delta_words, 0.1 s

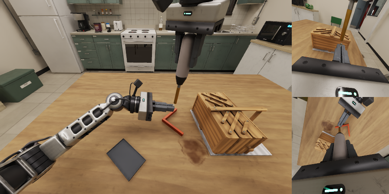R 111 103 294, 9 99 9, -69 0 72, 35. L 95 284 290, 99 11 -2, -2 0 -100, 2. Base. Camera 487, 0 62 78, 100 0 0

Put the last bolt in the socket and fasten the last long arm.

R up 1 close 10 L right 2 up 1 close 1 B500500500
